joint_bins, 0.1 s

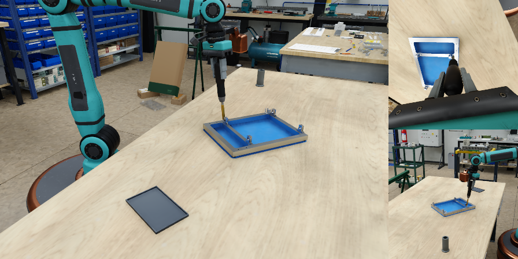R joints -12 -12 110 -3 73 -43, 560 97 213, 14 -2 -99, -82 56 -13, 35. Base. Camera 826 -944 518, -30 85 -44, 94 33 0

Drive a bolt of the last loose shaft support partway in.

128 128 128 128 128 128 0 128 128 128
